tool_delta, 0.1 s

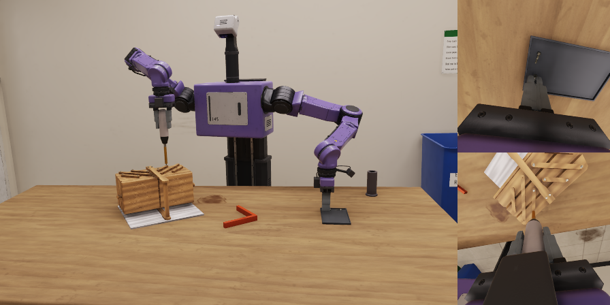R -272 247 1677, 0 100 -1, -99 0 15, 36. L 341 549 1483, -1 100 0, -16 0 -99, 2. Base. Camera 1324, -1 21 98, 100 4 0

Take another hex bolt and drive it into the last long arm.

R500499500500500500466 L500500501500500500498 B500500500
